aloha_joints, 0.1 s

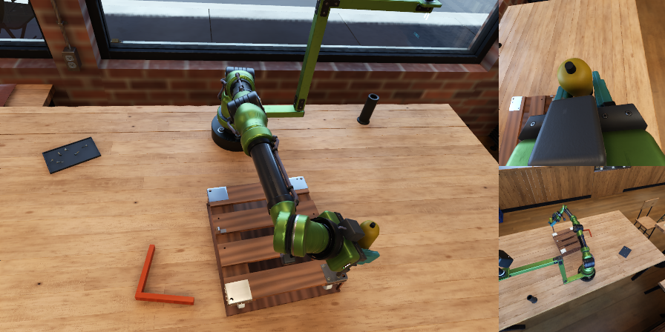R joints 6 64 28 31 -7 112 -130, 563 186 223, -16 80 -58, 98 20 0, 40. Camera 837 -120 778, -66 14 -74, 12 99 8
[0.108, 1.109, 0.484, 0.543, -0.123, 1.959, -2.274, 0.43]

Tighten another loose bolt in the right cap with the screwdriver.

[0.058, 1.182, 0.469, 0.390, -0.203, 2.104, -2.342, 0.26]
